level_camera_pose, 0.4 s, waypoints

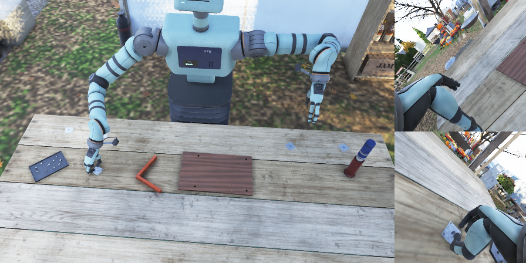R -444 1131 723, 0 100 0, -52 0 -85, 6, tips 14 27 91, 15 53 92, 5 37 62. L 420 840 791, 0 100 0, 9 0 100, 81, tips 13 10 103, 18 -89 104, 3 -89 105. Base. Camera 1905, 0 77 64, 100 0 0
R389783431500600500448500415006t500500500i500500500m500500500 L605710448500600500509500600081t500500500i500500500m500500500 B500500500

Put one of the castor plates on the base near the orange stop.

R390787431500600500448500415005
